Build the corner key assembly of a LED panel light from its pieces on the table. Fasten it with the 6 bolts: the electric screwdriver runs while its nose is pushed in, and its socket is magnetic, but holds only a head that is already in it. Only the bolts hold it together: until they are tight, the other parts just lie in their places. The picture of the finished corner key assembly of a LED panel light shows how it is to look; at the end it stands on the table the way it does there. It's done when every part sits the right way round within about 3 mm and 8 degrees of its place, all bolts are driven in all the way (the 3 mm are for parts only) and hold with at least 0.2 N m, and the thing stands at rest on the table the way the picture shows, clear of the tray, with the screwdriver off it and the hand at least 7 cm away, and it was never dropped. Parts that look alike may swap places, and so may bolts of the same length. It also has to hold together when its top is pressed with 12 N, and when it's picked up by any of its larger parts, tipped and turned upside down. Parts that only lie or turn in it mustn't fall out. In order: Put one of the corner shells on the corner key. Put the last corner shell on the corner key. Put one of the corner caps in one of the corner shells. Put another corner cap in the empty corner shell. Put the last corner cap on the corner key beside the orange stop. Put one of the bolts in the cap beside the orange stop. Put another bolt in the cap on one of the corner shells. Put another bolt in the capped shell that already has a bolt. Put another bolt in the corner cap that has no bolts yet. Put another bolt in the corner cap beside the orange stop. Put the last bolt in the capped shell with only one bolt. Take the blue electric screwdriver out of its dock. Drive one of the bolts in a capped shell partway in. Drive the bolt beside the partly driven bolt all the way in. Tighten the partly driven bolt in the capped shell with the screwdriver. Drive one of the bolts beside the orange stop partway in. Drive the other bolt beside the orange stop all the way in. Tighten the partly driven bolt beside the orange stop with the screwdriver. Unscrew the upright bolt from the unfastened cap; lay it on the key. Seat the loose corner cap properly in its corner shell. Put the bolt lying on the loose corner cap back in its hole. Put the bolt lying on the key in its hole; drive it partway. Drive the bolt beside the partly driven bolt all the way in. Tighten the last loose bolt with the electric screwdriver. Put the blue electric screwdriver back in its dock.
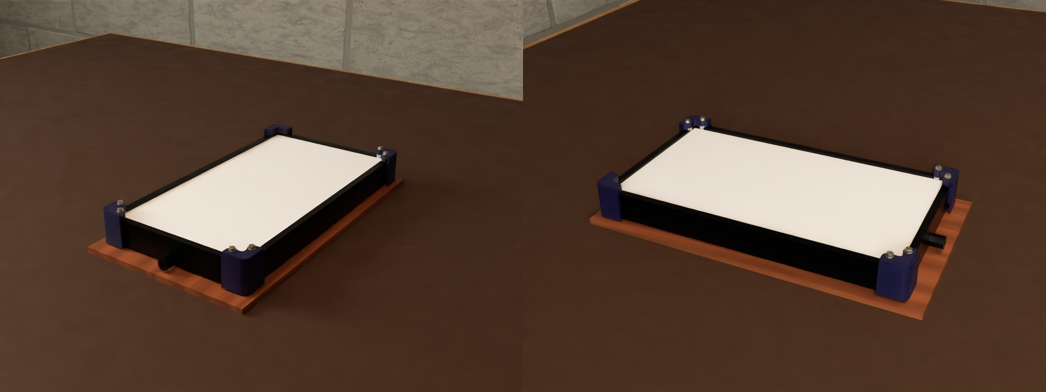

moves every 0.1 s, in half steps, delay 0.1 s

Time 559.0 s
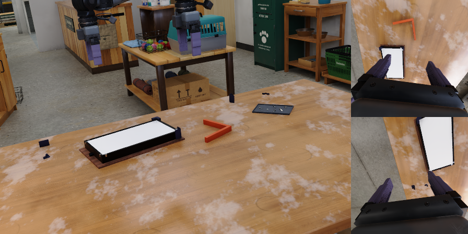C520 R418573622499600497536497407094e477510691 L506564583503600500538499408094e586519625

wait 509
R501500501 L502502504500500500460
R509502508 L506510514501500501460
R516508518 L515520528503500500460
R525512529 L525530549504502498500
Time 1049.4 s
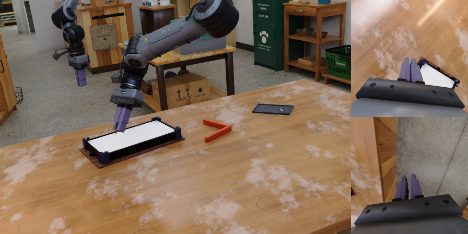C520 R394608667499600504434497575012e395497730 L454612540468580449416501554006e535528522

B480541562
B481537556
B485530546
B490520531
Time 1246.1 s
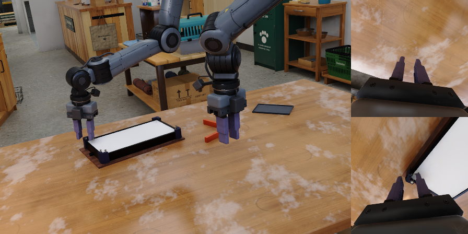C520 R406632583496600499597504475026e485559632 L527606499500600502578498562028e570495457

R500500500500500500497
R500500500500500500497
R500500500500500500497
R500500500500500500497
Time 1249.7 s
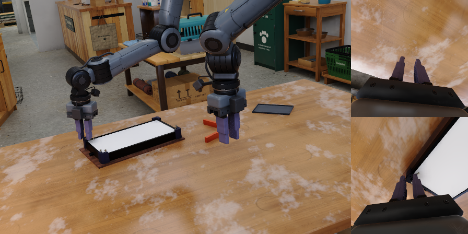C520 R406632583496600499597504475020e485559633 L527606499500600502578498562028e570495457

hold
hold
hold
hold
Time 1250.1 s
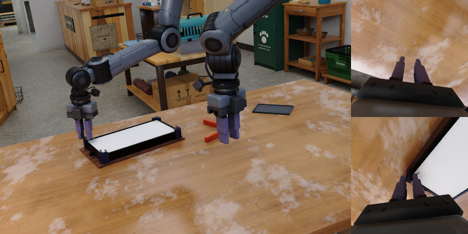C520 R406632583496600499597504475020e485559633 L527606499500600502578498562028e570495457

hold
hold
hold
hold
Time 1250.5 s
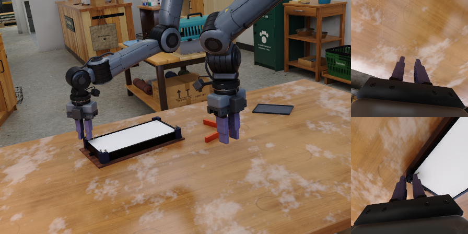C520 R406632583496600499597504475020e485559633 L527606499500600502578498562028e570495457

hold
hold
hold
hold
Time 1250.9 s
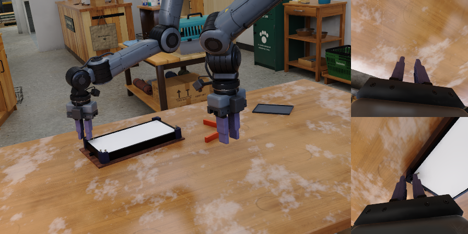C520 R406632583496600499597504475020e485559633 L527606499500600502578498562028e570495457

hold
hold
hold
hold
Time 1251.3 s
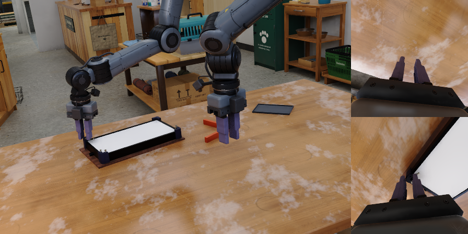C520 R406632583496600499597504475020e485559633 L527606499500600502578498562028e570495457

hold
hold
hold
hold
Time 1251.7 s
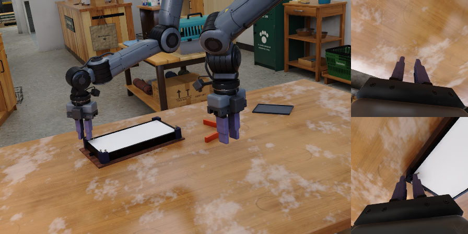C520 R406632583496600499597504475020e485559633 L527606499500600502578498562028e570495457

hold
hold
hold
hold
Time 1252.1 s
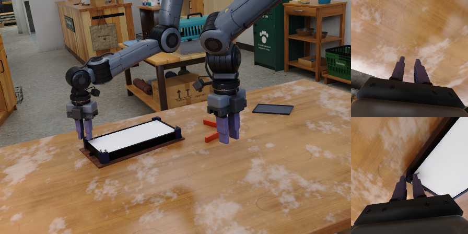C520 R406632583496600499597504475020e485559633 L527606499500600502578498562028e570495457

hold
hold
hold
hold
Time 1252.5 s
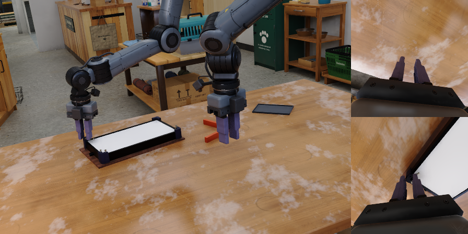C520 R406632583496600499597504475020e485559633 L527606499500600502578498562028e570495457

hold
hold
hold
hold
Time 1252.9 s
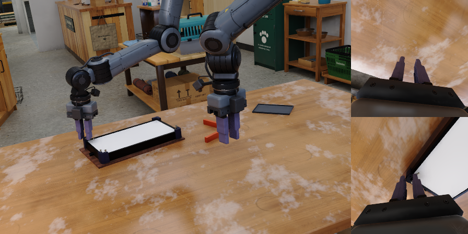C520 R406632583496600499597504475020e485559633 L527606499500600502578498562028e570495457

hold
hold
hold
hold
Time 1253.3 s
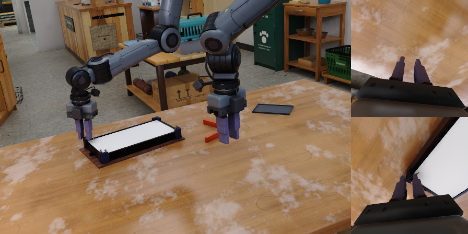C520 R406632583496600499597504475020e485559633 L527606499500600502578498562028e570495457

hold
hold
hold
hold
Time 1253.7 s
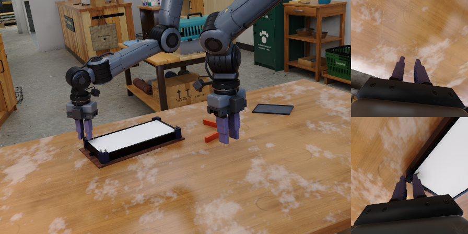C520 R406632583496600499597504475020e485559633 L527606499500600502578498562028e570495457

hold
hold
hold
hold
